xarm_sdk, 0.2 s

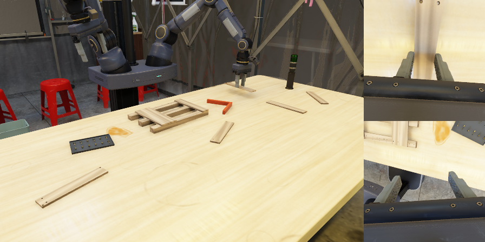R 408 -390 302, 2 24 -97, 26 -94 -22, 88. L 487 402 53, -1 -3 -100, -4 -100 3, 38. Base. Camera 1442 -798 477, -71 58 -40, 63 78 0
right.set_servo_cartesian([407.8, -389.5, 301.7, -167.0, -4.5, 14.3])
right.set_gripper_position(683)
left.set_servo_cartesian([486.8, 402.4, 52.9, 178.0, 0.7, -2.5])
left.set_gripper_position(290)
base.move(0.0, 0.0, 0.0)

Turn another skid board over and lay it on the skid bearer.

right.set_servo_cartesian([414.2, -339.1, 302.6, -157.9, -11.9, 23.9])
right.set_gripper_position(652)
left.set_servo_cartesian([483.9, 379.3, 92.2, 170.4, 2.6, 6.0])
left.set_gripper_position(230)
